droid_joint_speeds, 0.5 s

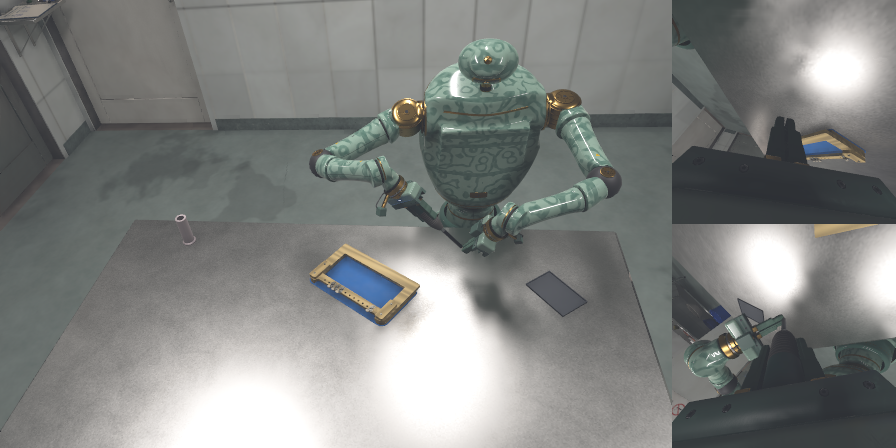R joints 66 64 -40 122 -100 91 56, 446 -191 222, 8 65 -75, -49 -63 -60, 35. L joints 92 16 -89 87 -93 75 -61, 463 -72 102, -28 -51 -81, 95 -28 -15, 2. Torso joints 232. Base. Camera 1646 -253 1282, -74 -13 -66, -8 99 -11

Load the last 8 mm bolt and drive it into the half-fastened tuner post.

[0.00, 0.01, -0.01, 0.00, 0.00, -0.02, -0.22, 0.77, 0.00, 0.00, 0.00, 0.00, 0.00, 0.00, 0.00, 0.97, 0.000, 0.000, 0.000, 0.000]
